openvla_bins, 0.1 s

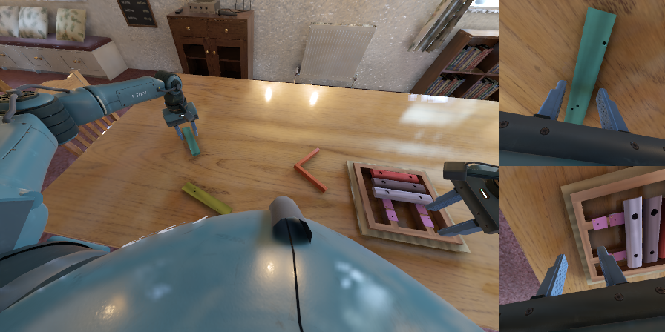R 413 114 358, 0 60 80, 18 -78 59, 46. L -246 -128 674, 0 60 80, -89 36 -27, 46. Base. Camera 485, 0 -60 -80

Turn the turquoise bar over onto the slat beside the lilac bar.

128 128 128 128 128 128 106 128 130 130 128 128 128 106 128 128 128
